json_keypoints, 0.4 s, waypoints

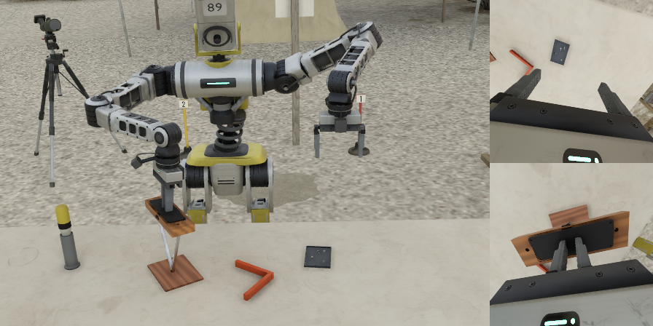R 503 -122 224, 3 -9 -100, -86 -51 3, 17. L 405 367 333, 0 0 -100, 1 100 0, 110. Base. Camera 1914 204 922, -92 -7 -38, -5 100 -4
{"right": {"points": [499.9, -110.5, 343.9, 519.0, -112.4, 224.0, 487.3, -131.2, 224.9]}, "left": {"points": [405.2, 366.7, 452.7, 405.4, 431.5, 332.6, 404.2, 301.5, 332.8]}, "base": [0.0, 0.0, 0.000]}

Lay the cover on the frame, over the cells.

{"right": {"points": [502.9, -108.4, 340.7, 519.6, -111.7, 220.9, 492.1, -128.1, 221.8]}, "left": {"points": [405.3, 366.7, 452.8, 405.5, 431.4, 332.7, 404.3, 301.4, 333.0]}, "base": [-0.5, 0.0, 0.000]}
